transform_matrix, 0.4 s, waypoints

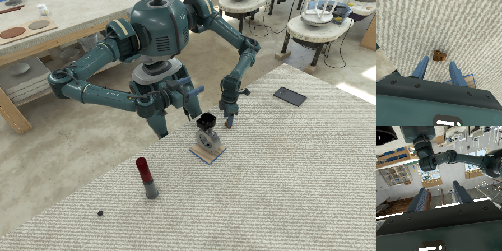R 428 -133 316, 0 100 -9, -100 0 1, 66. L 467 32 51, 0 0 -100, 87 -49 0, 51. Base. Camera 974 -567 836, -56 40 -73, 63 78 -5
right matrix: -0.007 -1.000 -0.002 0.428 -0.085 -0.002 0.996 -0.133 -0.996 0.007 -0.085 0.316; gripper: 0.066
left matrix: 0.491 0.871 0.002 0.467 0.871 -0.491 0.004 0.032 0.005 -0.001 -1.000 0.051; gripper: 0.051
base: 0.000 0.000 0.000

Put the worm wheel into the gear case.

left matrix: 0.491 0.871 0.004 0.467 0.871 -0.492 0.003 0.031 0.004 0.002 -1.000 0.014
